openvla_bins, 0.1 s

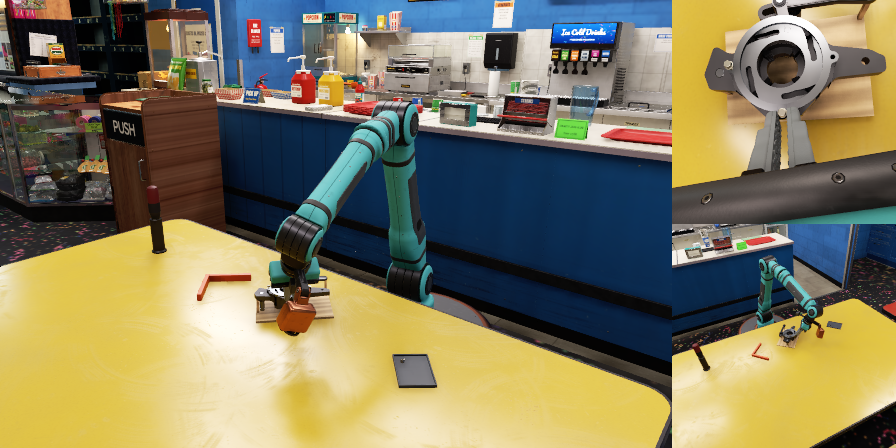R -110 173 1303, -14 64 76, 96 -8 25, 8. Base. Camera 1424, 0 -95 -33

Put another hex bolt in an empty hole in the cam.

128 127 128 123 128 127 1 128 128 128
